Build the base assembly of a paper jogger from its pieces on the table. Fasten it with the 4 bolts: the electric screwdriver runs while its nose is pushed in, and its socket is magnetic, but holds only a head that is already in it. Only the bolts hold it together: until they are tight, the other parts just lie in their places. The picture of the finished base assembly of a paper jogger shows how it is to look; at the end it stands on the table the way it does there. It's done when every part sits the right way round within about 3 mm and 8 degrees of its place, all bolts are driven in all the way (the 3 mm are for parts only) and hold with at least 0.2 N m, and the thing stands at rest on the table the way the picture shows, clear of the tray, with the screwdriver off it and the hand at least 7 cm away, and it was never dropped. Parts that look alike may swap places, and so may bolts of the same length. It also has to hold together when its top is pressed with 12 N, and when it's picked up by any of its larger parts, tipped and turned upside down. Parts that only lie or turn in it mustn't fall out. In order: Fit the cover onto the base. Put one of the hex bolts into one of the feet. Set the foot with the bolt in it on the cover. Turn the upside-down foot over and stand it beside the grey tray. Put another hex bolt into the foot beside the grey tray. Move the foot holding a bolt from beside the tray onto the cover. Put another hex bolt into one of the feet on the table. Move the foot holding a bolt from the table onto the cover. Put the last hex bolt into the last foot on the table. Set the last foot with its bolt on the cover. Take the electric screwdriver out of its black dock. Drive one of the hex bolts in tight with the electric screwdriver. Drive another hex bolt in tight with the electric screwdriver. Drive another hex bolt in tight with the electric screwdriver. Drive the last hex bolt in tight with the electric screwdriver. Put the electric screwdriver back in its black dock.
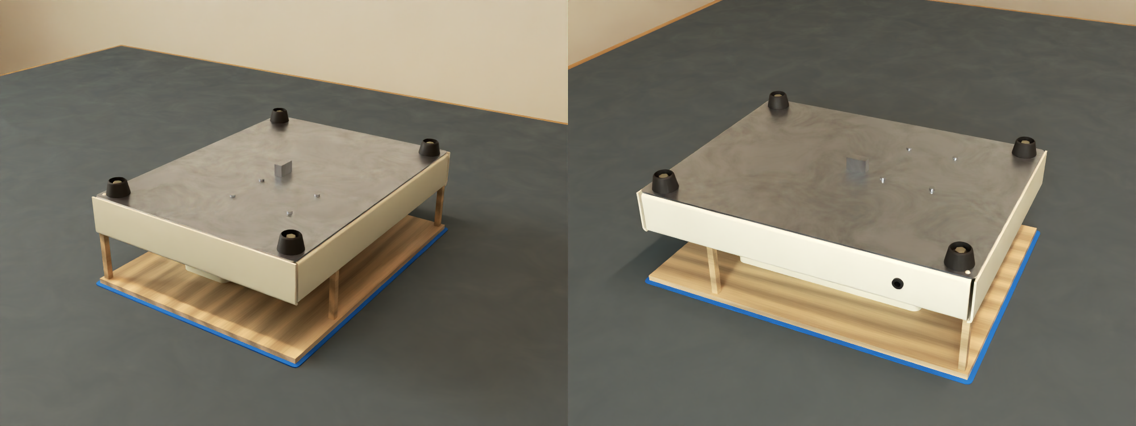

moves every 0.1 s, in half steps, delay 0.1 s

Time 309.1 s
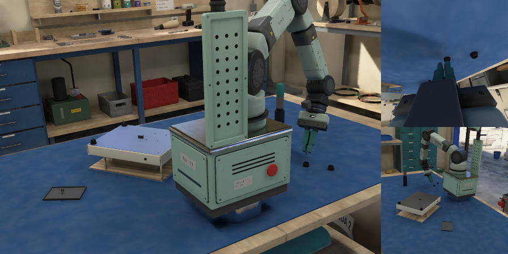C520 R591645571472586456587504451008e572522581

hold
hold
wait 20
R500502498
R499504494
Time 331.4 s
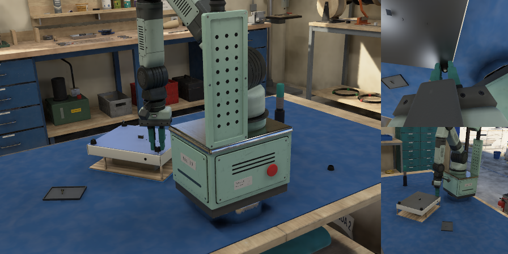C520 R467628555500600500599500490019e477489546

hold
hold
hold
R500500500500500498500
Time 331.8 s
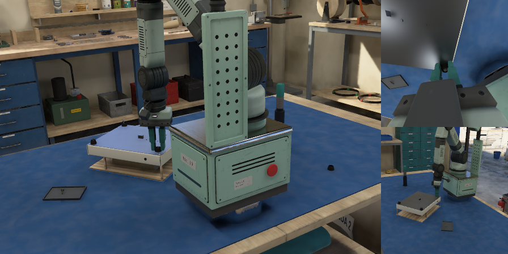C520 R467628555500600500599500490019e477489546

hold
hold
hold
hold
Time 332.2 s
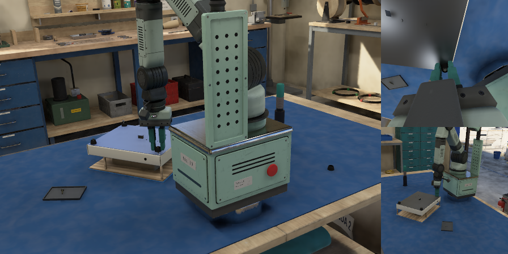C520 R467628555500600500599500490019e477489546

hold
hold
hold
hold
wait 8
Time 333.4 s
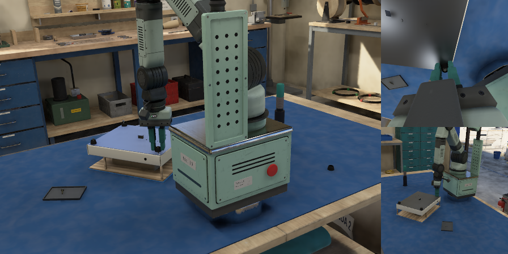C520 R467628555500600500599500490019e477489546

hold
hold
R500496500
R500492498
R499490496
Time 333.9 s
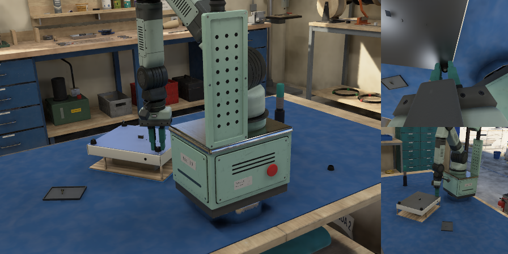C520 R467628555500600500599500490019e477489546

hold
R500500498
R502504498
hold
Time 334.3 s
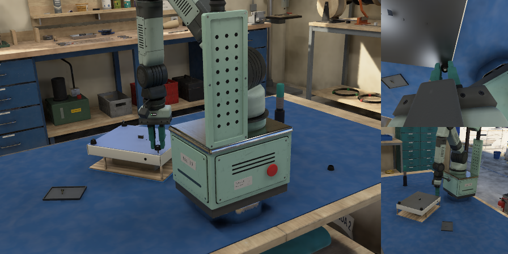C520 R467627555500600500599500490019e477488544

R500504500
R498504500
R500504500
R500504502
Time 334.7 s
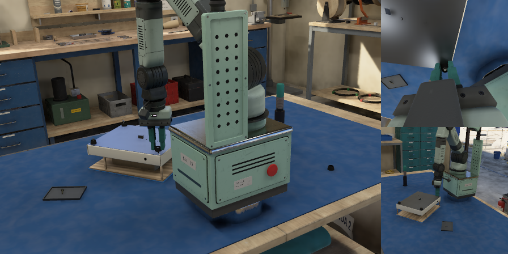C520 R467628554500600500599500490019e477489545

R501504504
hold
hold
hold
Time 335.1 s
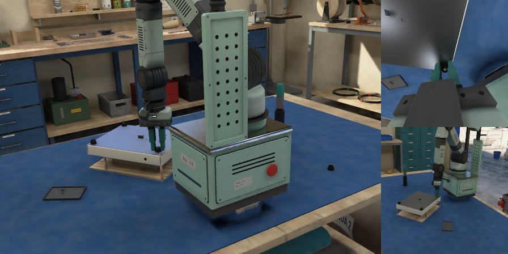C520 R467628555500600500599500490019e476489546

hold
hold
hold
hold
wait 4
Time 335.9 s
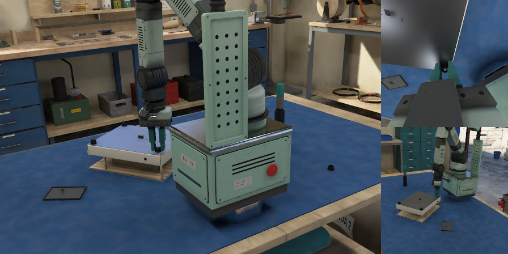C520 R467628555500600500599500490019e476489546

hold
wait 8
R500502500
R500506498
R500508498
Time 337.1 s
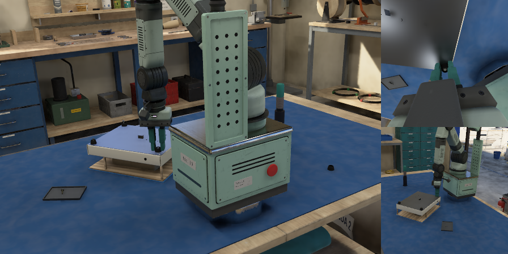C520 R467629555500600500599500490019e476489546

R500506500
R500504500500498502500
R500504500
R500502500500500500515
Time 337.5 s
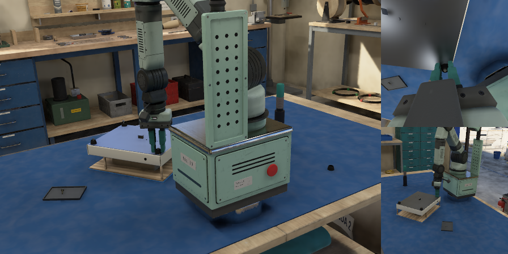C520 R467630555500600500600500490019e476490547

R500502500500500500511
R500502500500500500500
hold
hold
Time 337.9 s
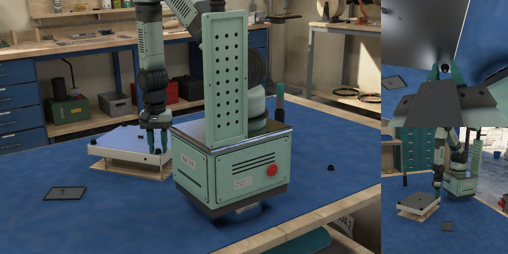C520 R467630555500600500600500491031e476491548

hold
hold
hold
hold
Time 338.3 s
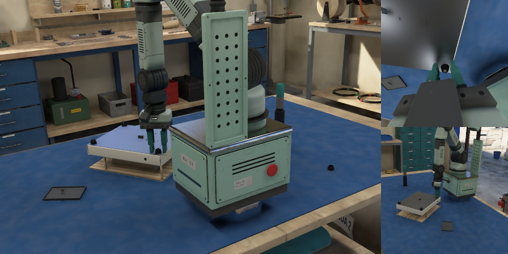C520 R467630555500600500600500491030e476491548

hold
hold
hold
hold
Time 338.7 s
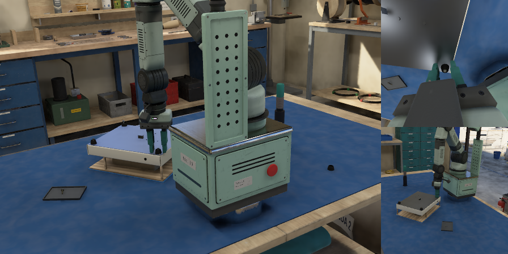C520 R467630555500600500600500491030e476491548

hold
hold
hold
hold
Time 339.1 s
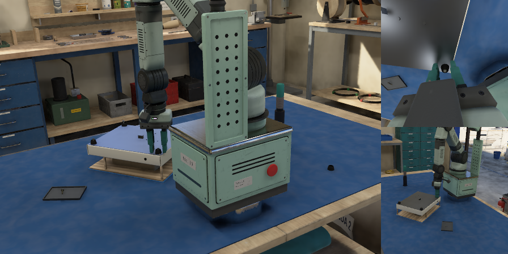C520 R467630555500600500600500491030e476491548

hold
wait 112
R500484498
R500460498
R495456497500488500500
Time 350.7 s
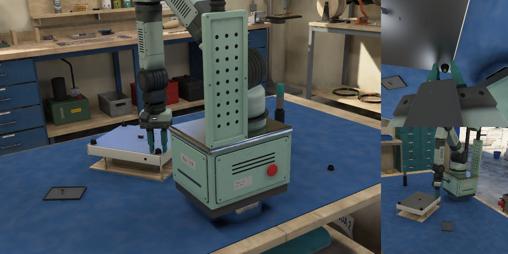C520 R467630555500600500600500490030e476490547

R487466496500474500484
R479482493500466500500
R471490492500462500500
R468498490500462500500
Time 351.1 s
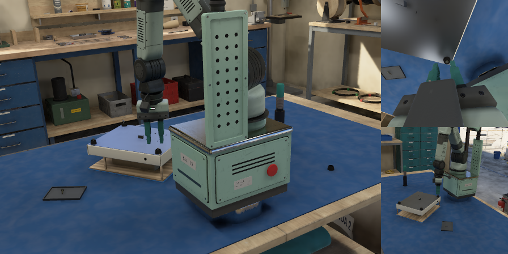C520 R465622554500600500600500506022e480484539

R468502490500462500500
R469506492500464500500
R467508492500464500500
R466508490500464500500
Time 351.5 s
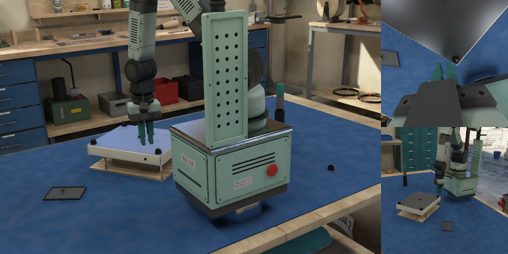C520 R458622552500600500594500534014e477485538

R469508492500464500500
R469508494500462500500
R469510494500462500500
R469510492500462500500
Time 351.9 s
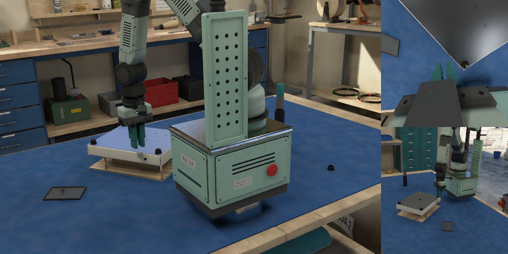C520 R451624550500600500582500558014e474488537

R469510494500464500500
R469510494500464500500
R471512492500464500500
R470510490500464500500
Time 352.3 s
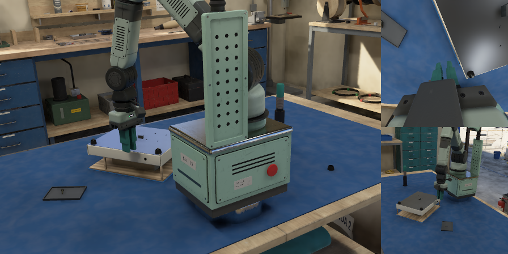C520 R444626548500600500562500578014e470491538

R470510490500464500500
R470510490500462500500
R471510492500464500500
R473510492500464500500
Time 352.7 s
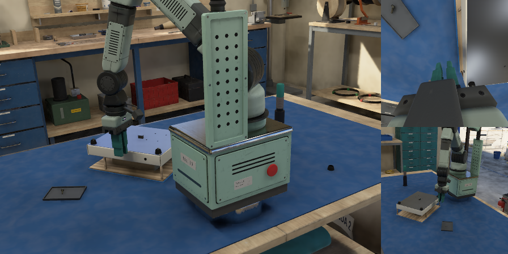C520 R439628547500600500542500591014e466494538

R471510492500462502500
R471512492500464502500
R468514490500464502500
R468512490500464502500
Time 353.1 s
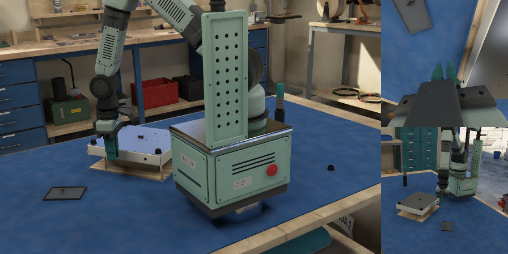C520 R432631544500600500512500599014e463497539

R469512492500464502500
R469510492498464502500
R468510490498462502500
R466510490499462504500
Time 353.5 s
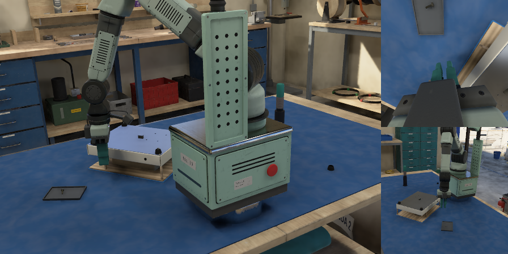C520 R426633543499600500488500599014e460501540

R468512490499464504500
R470514490499464504500
R470514490501464504500
R470512490500464502500
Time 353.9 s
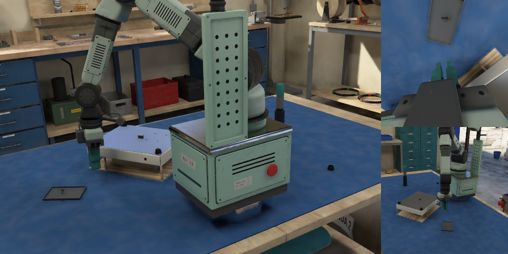C520 R418636540496600498458500591014e458505543

R468510488498464502500
R468510490496462503500
R470510490496462503500
R473510492499464504500
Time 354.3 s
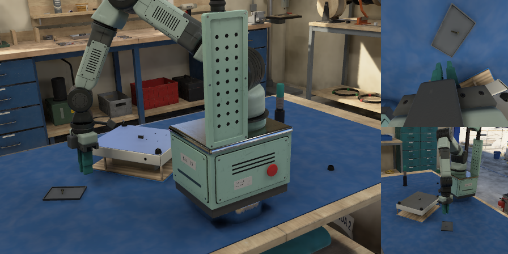C520 R411638538495600496434500576014e456510547

R470510490499464504500
R469508492498464502500
R468510490496464501500
R468510490496464503500
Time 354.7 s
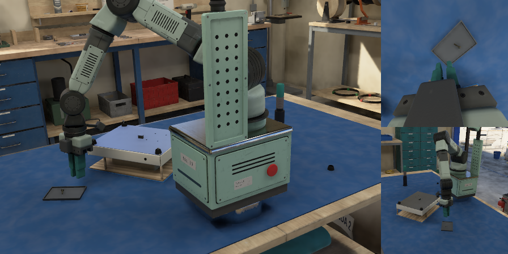C520 R406640536495600493419500558014e455516551

R469512492496464503500
R471512492498464500500
R473512492498464500500
R473510492496464503500
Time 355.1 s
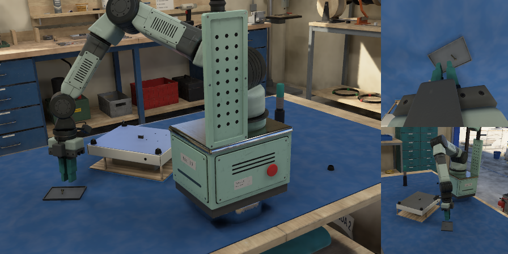C520 R398643534497599489405500531014e453524555

R473510494496468503500
R477508493498474500500
R485506492498478500500
R491504495498486500500
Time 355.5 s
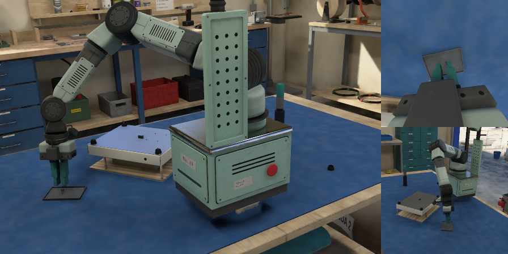C520 R393644533498599487400500510014e451531557

hold
hold
hold
hold
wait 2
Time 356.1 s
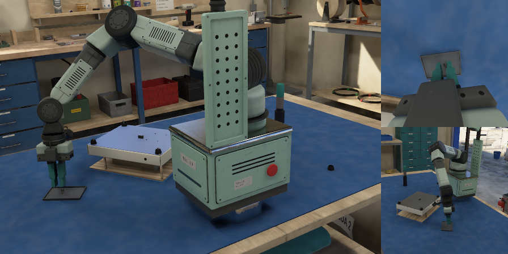C520 R392645532500599486400500501014e451533558

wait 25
R500500500498498500500
R500502500490496501500
R500506502482494500500
R503506504478492499500
R503504504478492499500
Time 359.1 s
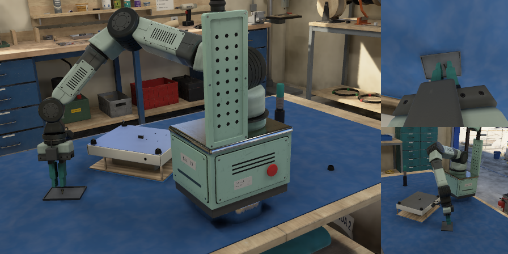C520 R392646532500598479400499498014e452536562

R501504504478494499500
R501504504478494499500
R501504506480492499500
R501504506480492499500
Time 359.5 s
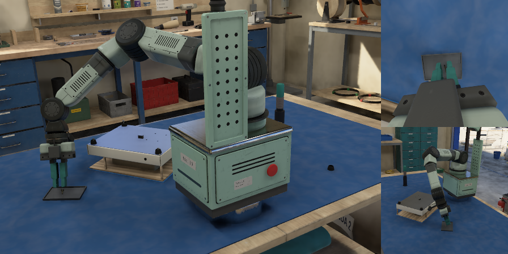C520 R392646533502593463400500493014e456545570

R501506506480494499500
R501506504480494499500
R501504504479492497500
R501504504479492497500
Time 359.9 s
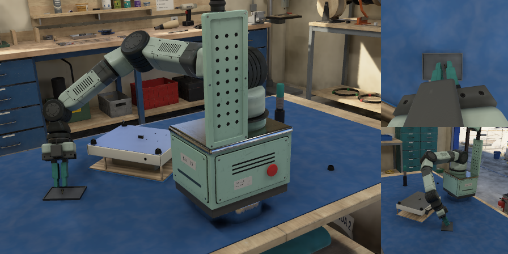C520 R392648534506587450401500488014e458555574

R500504502479494497500
R500506502479494497500
R498506502484494498500
R498508500490496499500
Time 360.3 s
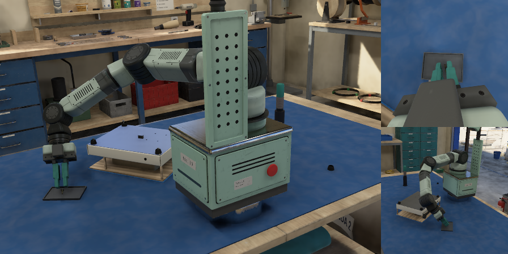C520 R392648535510579440401500483014e458564574

R500510500494498499500
R500510500
R500512500
R502510500
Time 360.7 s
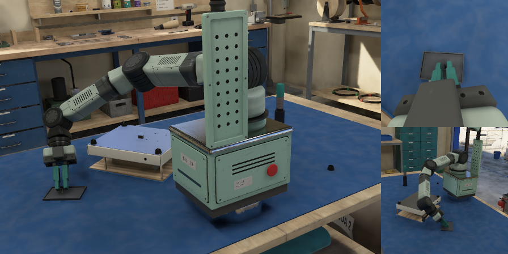C520 R392650535513574434402500481014e457569572

R500500500
hold
hold
hold
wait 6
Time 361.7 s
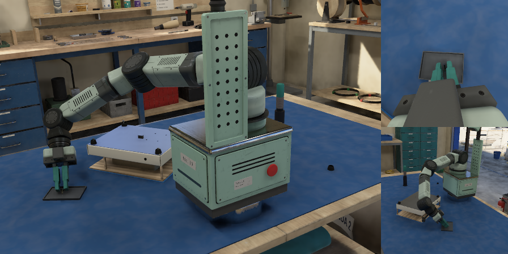C520 R392651535513574434402500481014e457569572

hold
hold
hold
hold
hold
hold
hold
hold
hold
hold
hold
hold
hold
hold
hold
R500500500500500500486
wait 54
R502498500
R502476502502502500500
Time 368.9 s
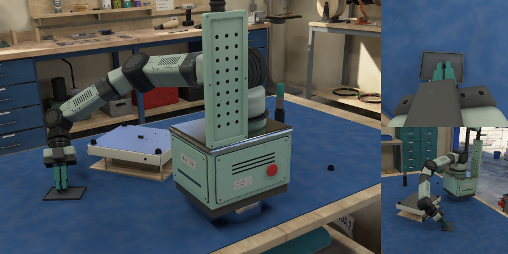C520 R392651535513574434402500481008e457569572

R503448504504506499500
R510424511508514501500
R521414517512524502500
R535416536516530502500
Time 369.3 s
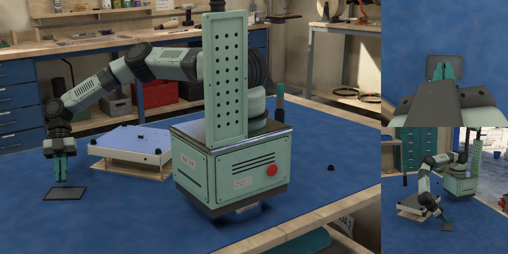C520 R393641536509577436401500486008e461559576

R547428550516532500500
R555444563516532498500
R562460568516530498500
R569470575516532498500
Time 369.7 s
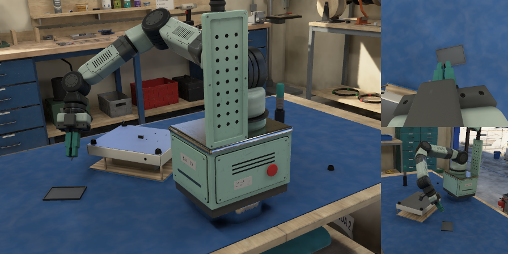C520 R402626546495584446400500509008e476536585

R573478577516530496500
R580480580515532494500
R579482578515530494500
R583482577515530494500
